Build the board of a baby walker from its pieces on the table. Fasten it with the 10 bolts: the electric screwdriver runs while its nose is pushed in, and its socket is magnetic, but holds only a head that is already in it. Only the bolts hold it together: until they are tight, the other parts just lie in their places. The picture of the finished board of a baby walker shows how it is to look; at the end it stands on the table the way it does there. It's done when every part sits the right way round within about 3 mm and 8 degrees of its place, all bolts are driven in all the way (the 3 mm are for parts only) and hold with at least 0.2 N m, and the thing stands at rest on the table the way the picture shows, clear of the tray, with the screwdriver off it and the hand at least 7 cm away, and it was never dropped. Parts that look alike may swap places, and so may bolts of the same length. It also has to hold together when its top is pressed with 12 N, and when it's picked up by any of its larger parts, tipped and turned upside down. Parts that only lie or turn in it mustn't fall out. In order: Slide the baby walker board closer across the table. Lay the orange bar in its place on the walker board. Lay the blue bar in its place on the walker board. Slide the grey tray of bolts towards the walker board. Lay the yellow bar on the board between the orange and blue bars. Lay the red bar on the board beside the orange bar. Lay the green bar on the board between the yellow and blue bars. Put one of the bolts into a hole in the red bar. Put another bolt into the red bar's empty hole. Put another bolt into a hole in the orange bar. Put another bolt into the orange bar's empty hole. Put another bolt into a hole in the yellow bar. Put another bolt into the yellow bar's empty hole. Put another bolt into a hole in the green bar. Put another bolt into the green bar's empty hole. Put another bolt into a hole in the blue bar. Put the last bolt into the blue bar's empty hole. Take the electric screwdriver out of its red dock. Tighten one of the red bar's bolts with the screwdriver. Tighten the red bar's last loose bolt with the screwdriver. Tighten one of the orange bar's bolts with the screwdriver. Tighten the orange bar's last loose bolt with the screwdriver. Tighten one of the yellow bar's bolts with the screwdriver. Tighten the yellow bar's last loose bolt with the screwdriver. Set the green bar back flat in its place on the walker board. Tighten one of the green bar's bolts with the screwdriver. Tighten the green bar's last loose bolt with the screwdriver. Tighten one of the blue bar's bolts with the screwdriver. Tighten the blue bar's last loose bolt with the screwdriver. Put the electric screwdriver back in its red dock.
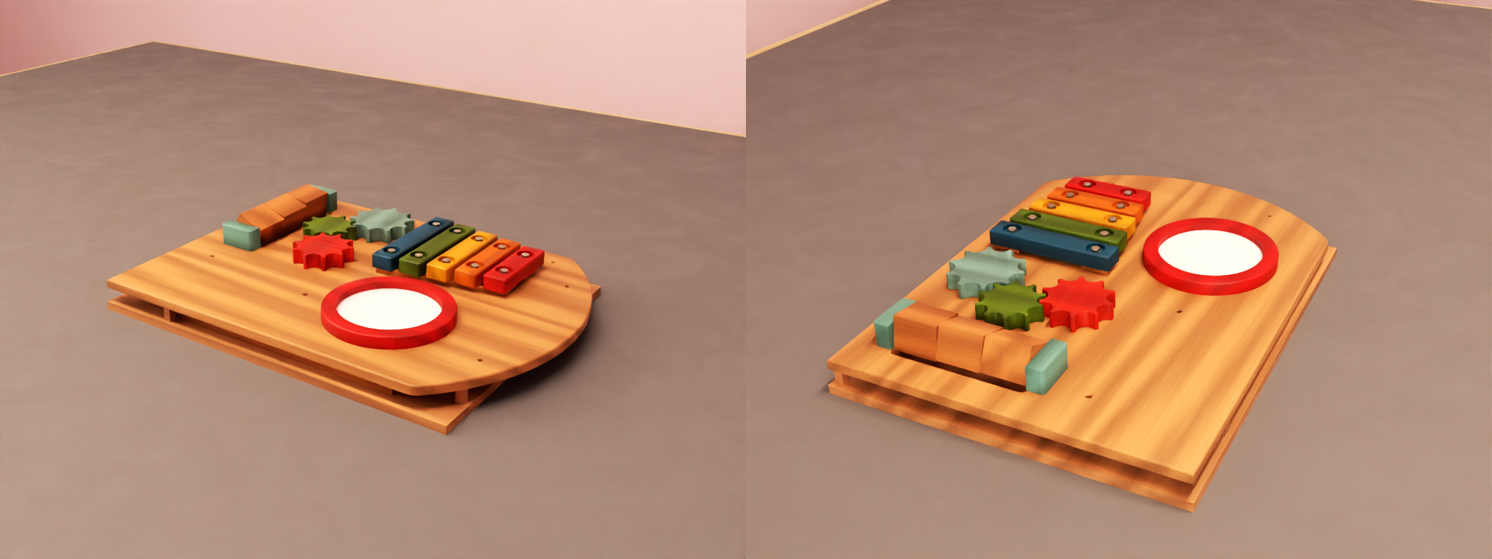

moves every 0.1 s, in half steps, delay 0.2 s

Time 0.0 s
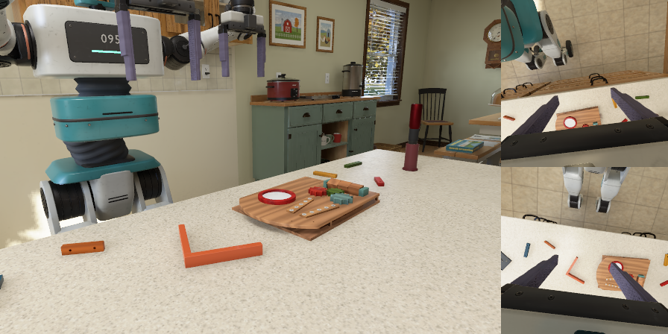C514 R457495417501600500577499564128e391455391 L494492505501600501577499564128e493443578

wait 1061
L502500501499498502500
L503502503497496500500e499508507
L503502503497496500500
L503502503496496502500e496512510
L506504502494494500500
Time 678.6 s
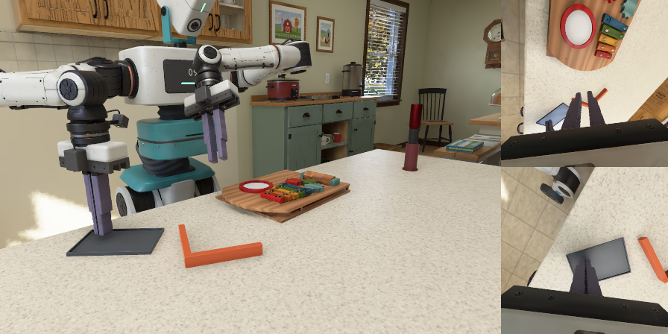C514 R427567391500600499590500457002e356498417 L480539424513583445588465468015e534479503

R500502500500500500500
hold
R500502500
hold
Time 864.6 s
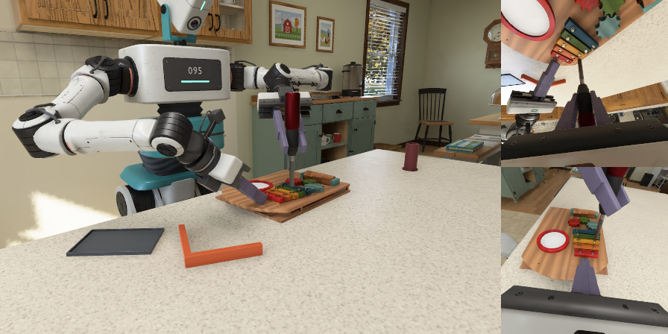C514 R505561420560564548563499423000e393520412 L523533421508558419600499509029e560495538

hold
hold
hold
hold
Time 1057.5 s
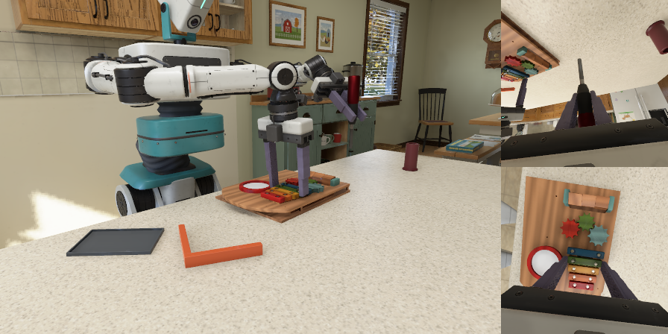C514 R521561434508599507569499427082e441497421 L578524483535559427590499543029e550489607

hold
hold
hold
R500500500
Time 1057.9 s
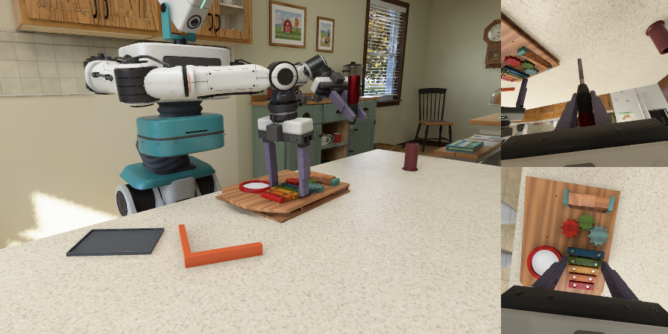C514 R521561434508599507569499427088e441497421 L578524483535559427590499543029e550489607

hold
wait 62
R500490500
R497478500500500500503
R497462500
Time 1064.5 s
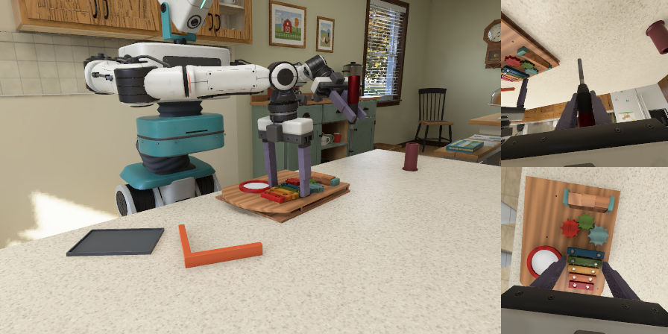C514 R521561434508599507569500427088e441496421 L578524483535559427590499543029e550489607

R493452499503500497495
R484456488514500483500
R473470473528502468495
R458482460541506456500
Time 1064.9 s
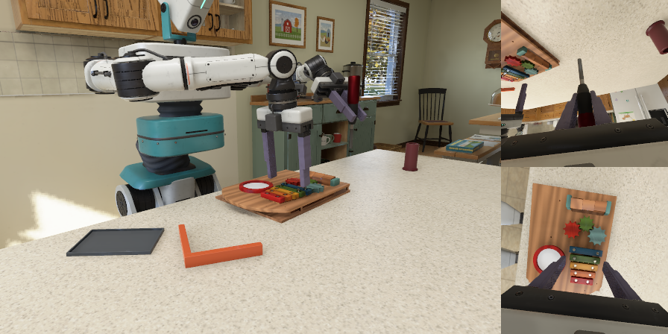C514 R520552434511599509569499427091e436494417 L578524483535559427590499543029e550489607

R447486454548506449495
R446496453548506449495
R450510454545504452495
R465530467529502467500
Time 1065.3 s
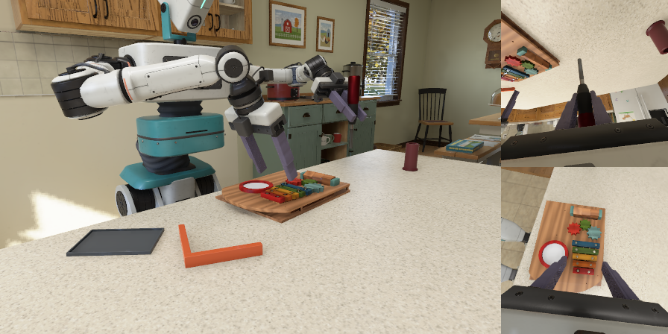C514 R509548424547579539565499424086e404507408 L577524483535559427591499543029e550489607

R485548484513502485495
R498542499
R502530501
R500516500
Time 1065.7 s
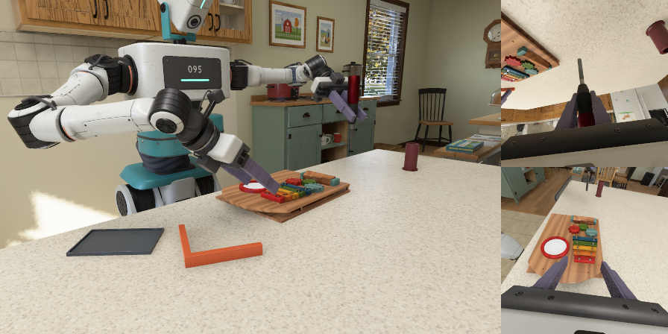C514 R504556419559564548564499423081e393517411 L578524483535559427590499543029e550489607

R500506500500500500495
hold
R499500502499500502495
hold
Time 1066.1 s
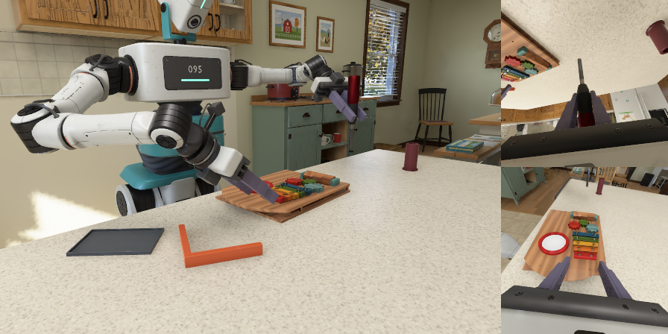C514 R505558419559564548564499423070e393518411 L578524483535559427590499543029e550489607

R498500499500500500495
hold
R500500500500500500495
hold
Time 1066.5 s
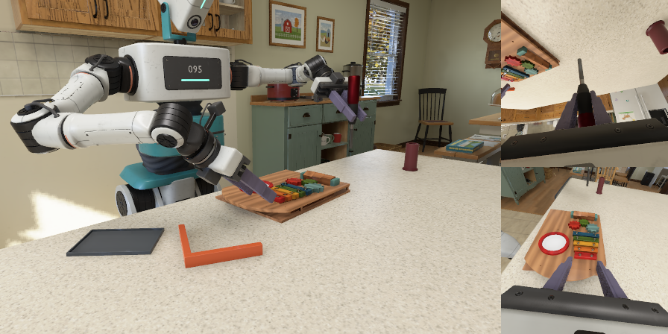C514 R504558419559565548564499423060e393518411 L578524483535559427590499543029e550489607

R500500500500500500495
R500500500
R500500500500500500495
hold
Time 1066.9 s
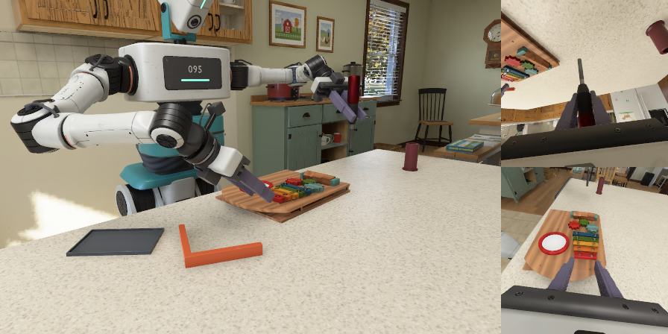C514 R504558419559565548564499423050e393518411 L578524483535559427590499543029e550489607

R500500500500500500495
hold
R500500500500500500495
hold
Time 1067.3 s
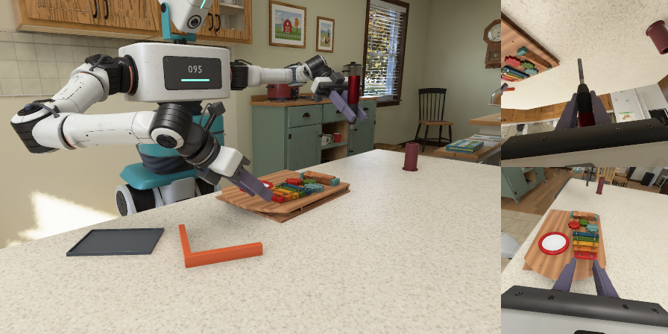C514 R504558419559565548564499423040e393518411 L578524483535559427590499543029e550489607

R500500500500500500495
hold
R499498502500500500495
hold
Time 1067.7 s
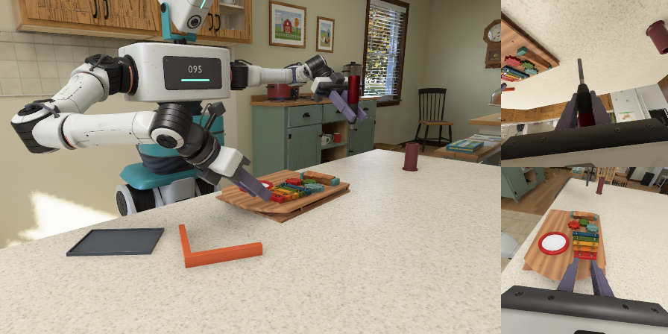C514 R505558419559565548564499423030e394518411 L578524483535559427590499543029e550489607

R498500499500500500495
hold
R500500500500500500495
hold
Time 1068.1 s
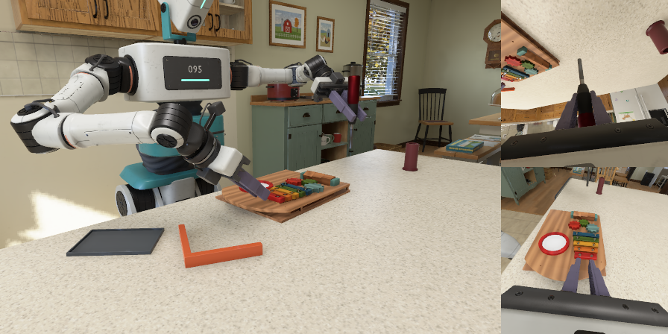C514 R504558419559565548564499423020e393518411 L578524483535559427590499543029e550489607

R500500500500500500495
hold
R500500500500500500497
hold
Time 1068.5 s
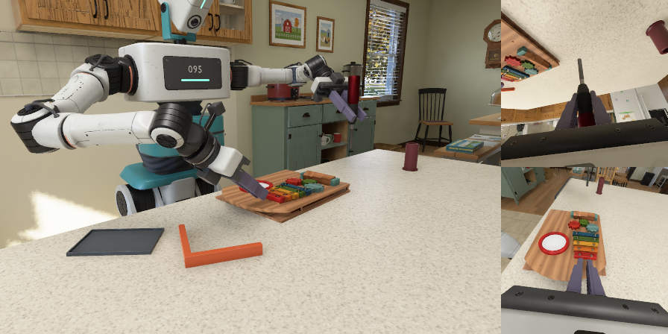C514 R504558419559565548564499423010e393518411 L578524483535559427590499543029e550489607

R500500500500500500497
hold
hold
hold
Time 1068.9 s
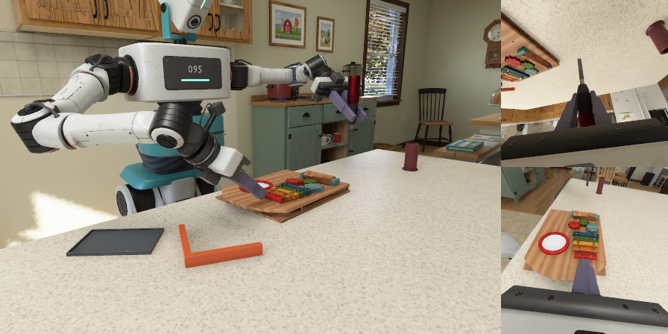C514 R504558419559565548564499423000e394518411 L578524483535559427590499543029e550489607

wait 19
L498498499
R499506502 L491500489500502500500
R497514500 L480500477501504498500
R497516500 L460498457501508498500
R500512500 L441498437500510500500
R502510501 L433496425502512501500
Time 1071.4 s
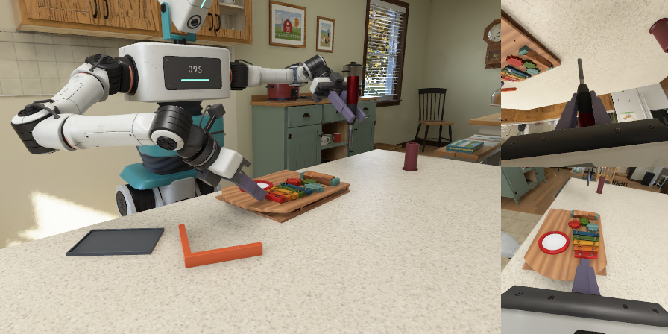C514 R504560419559565548564499423000e393519411 L575524479534559427591499541029e553490602

R500508500 L431496421502514501500
R500506500 L429496420500516500500
L427496420498516499500e525500410
R499506502 L426500417500514500500
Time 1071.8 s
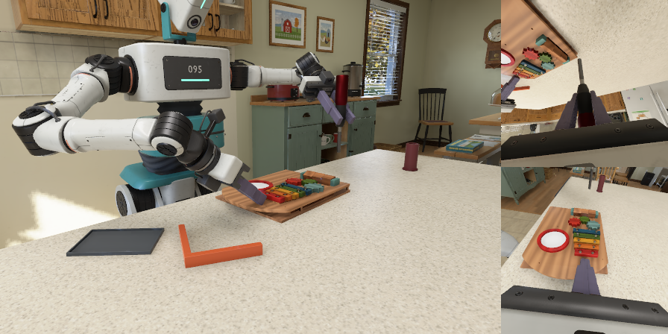C514 R504561419559565548564499423000e393519412 L560524462526560424595499532029e561491584

L428502413500514500500
L428504413497516500500
L431504415497516500500
L432506419497514500500
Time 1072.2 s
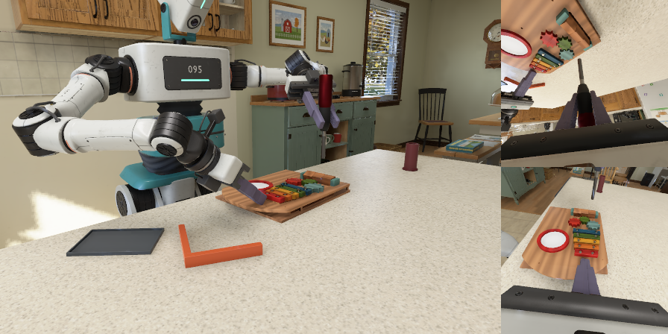C514 R504561420559564548564499423000e393519412 L542524441516559421598499519029e564492562

L435512425497512500500e487504414
Re500502500 L452526445498510499500
L474536466
L491532486499502502500
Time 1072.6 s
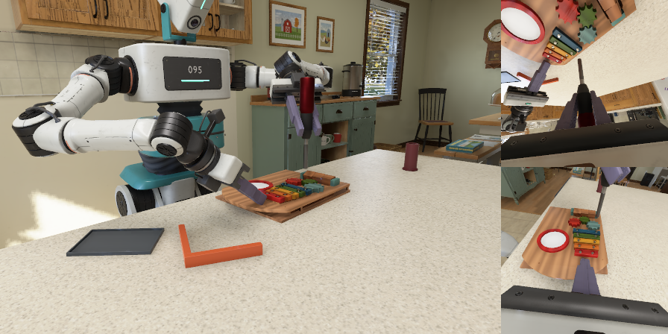C514 R504561420559564548564499423000e393520411 L528528425509559420599498510029e562494544

L498526499
hold
hold
hold
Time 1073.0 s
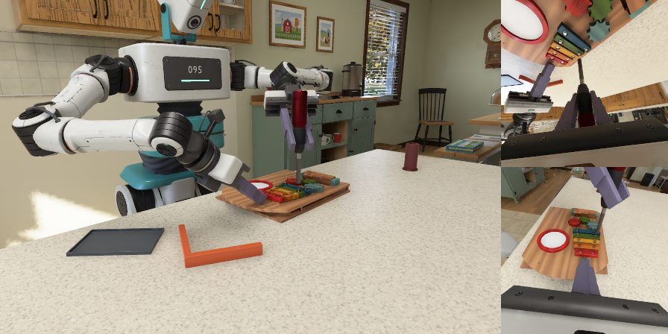C514 R504561420559564548564499423000e393519412 L527533423508558419600499509029e561496542

hold
hold
hold
hold
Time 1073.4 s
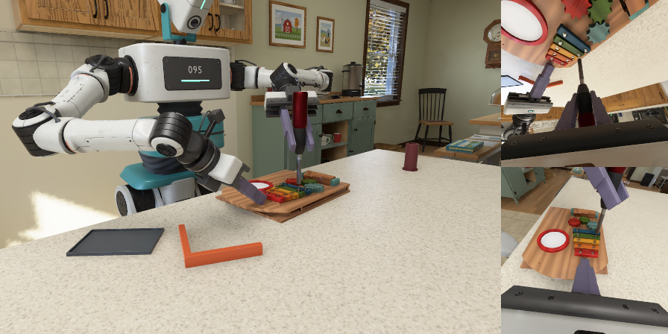C514 R504561420559564548564499423000e393519412 L527533424508558419600499509029e561496542

hold
hold
hold
hold
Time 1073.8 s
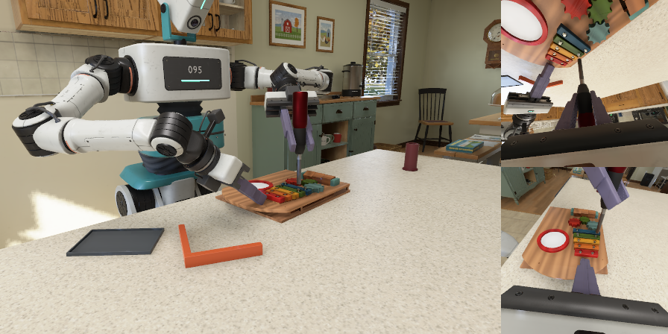C514 R504561420559564548564499423000e393519412 L527533424508558419600499509029e561496542

L500500500
hold
hold
hold
hold
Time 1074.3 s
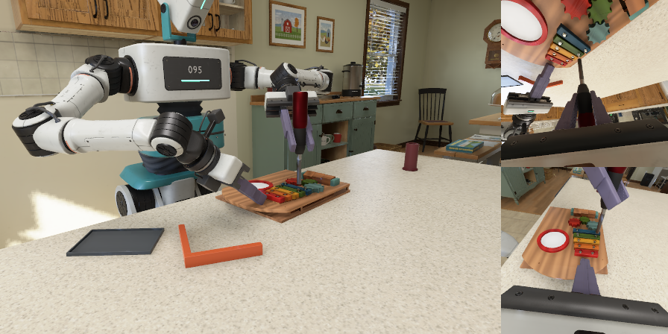C514 R504561420559564548564499423000e393519412 L527533424508558419600499509029e561496543

hold
hold
hold
hold
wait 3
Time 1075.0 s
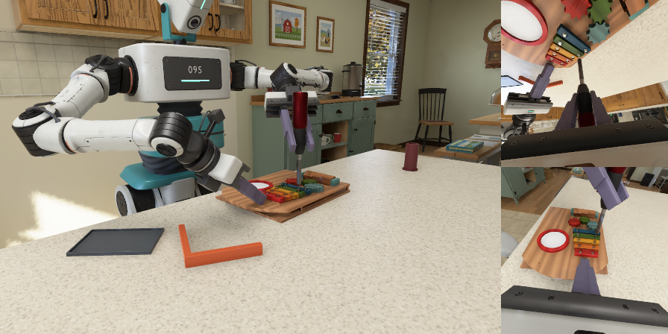C514 R504561420559564548564499423000e393519412 L527533424508558419600499509029e561496542

hold
hold
hold
hold
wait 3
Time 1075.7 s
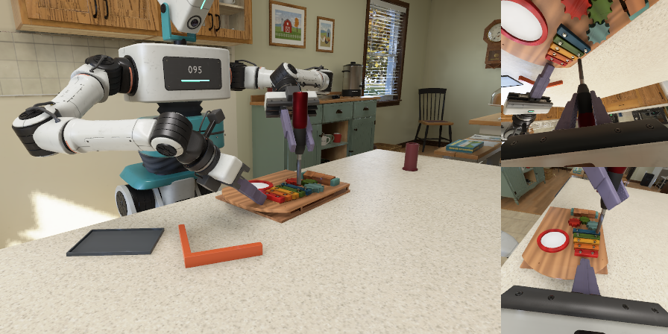C514 R504561420559564548564499423000e393519412 L527533424508558419600499509029e561496542

hold
hold
hold
hold
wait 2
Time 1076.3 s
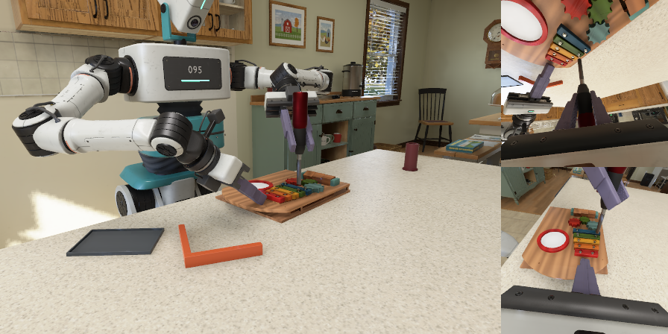C514 R504561420559564548564499423000e393519412 L527533424508558419600499509029e561496542

hold
hold
hold
hold
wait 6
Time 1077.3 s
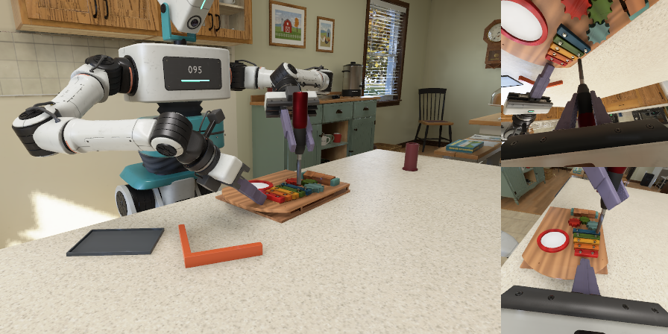C514 R504561420559564548564499423000e393519412 L527533424508558419600499509029e561496542

hold
hold
hold
hold
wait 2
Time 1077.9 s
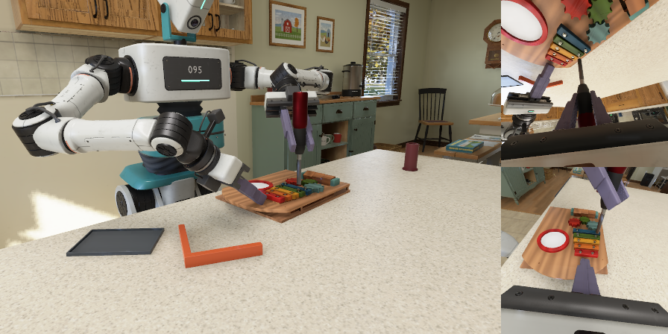C514 R504561420559564548564499423000e393519412 L527533424508558419600499509029e561496542

hold
hold
hold
hold
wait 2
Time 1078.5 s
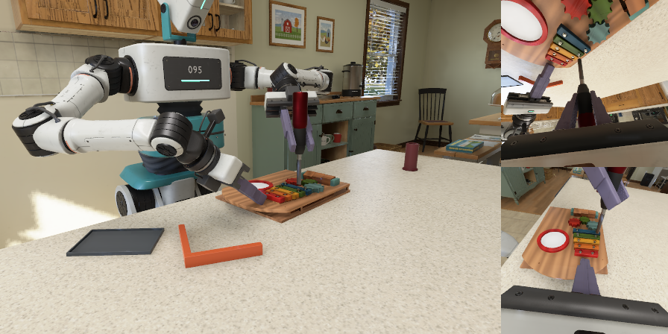C514 R504561420559564548564499423000e393519412 L527533424508558419600499509029e561496542

hold
hold
hold
hold
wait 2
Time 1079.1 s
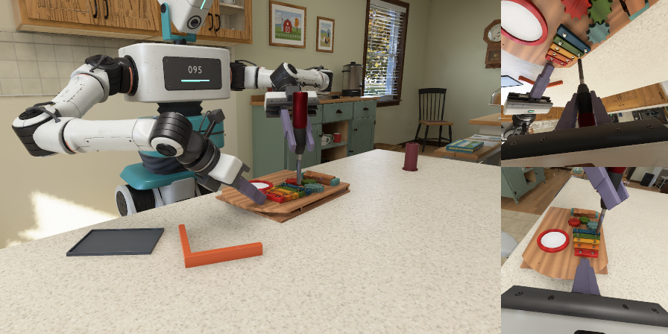C514 R504561420559564548564499423000e393519412 L527533424508558419600499509029e561496542

hold
hold
hold
hold
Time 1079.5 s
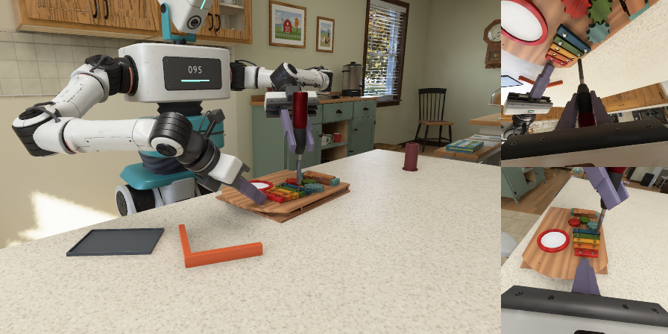C514 R504561420559564548564499423000e393519412 L527533424508558419600499509029e561496542

hold
hold
hold
hold
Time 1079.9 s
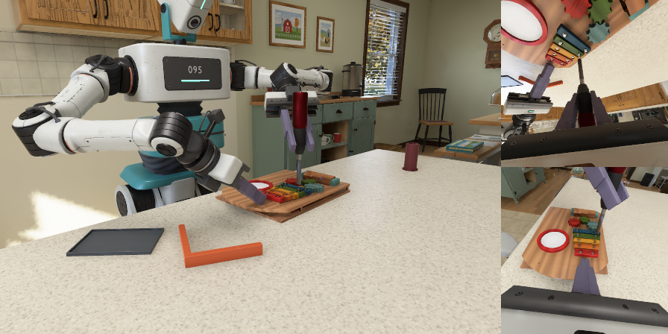C514 R504561420559564548564499423000e393519412 L527533424508558419600499509029e561496542

hold
hold
hold
hold
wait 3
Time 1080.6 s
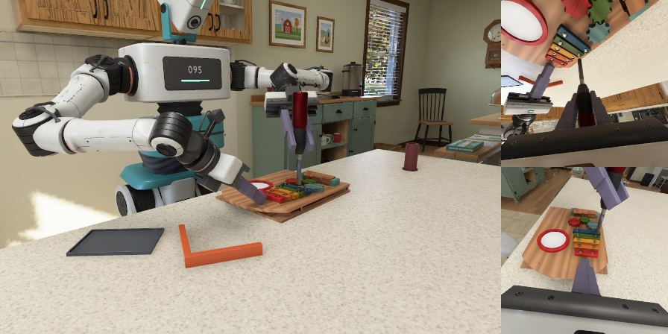C514 R504561420559564548564499423000e393519412 L527533424508558419600499509029e561496542

hold
hold
hold
hold
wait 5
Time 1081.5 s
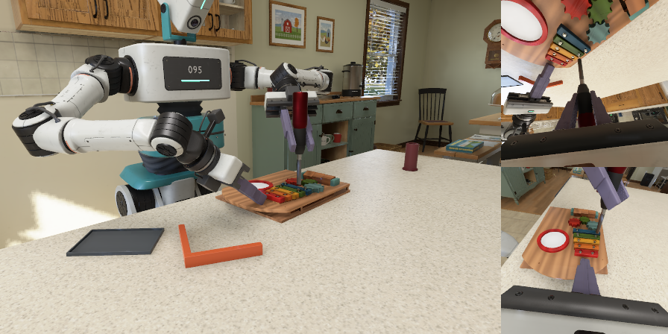C514 R504561420559564548564499423000e393519412 L527533424508558419600499509029e561496542

hold
hold
hold
hold
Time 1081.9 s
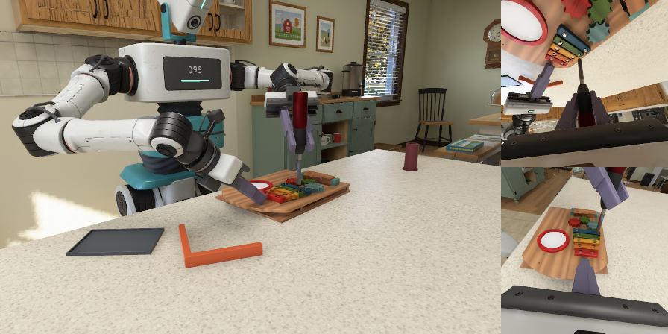C514 R504561420559564548564499423000e393519412 L527533424508558419600499509029e561496542

hold
hold
hold
hold
hold
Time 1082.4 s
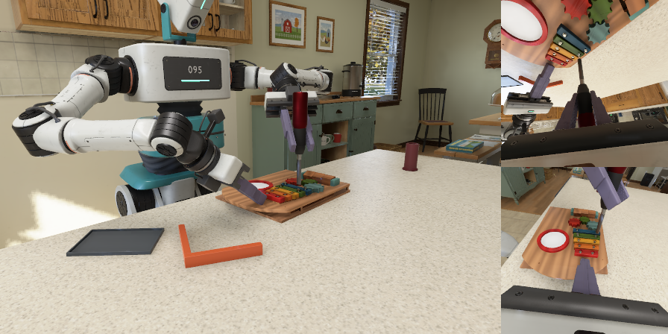C514 R504561420559564548564499423000e393519412 L527533424508558419600499509029e561496542

hold
hold
hold
hold
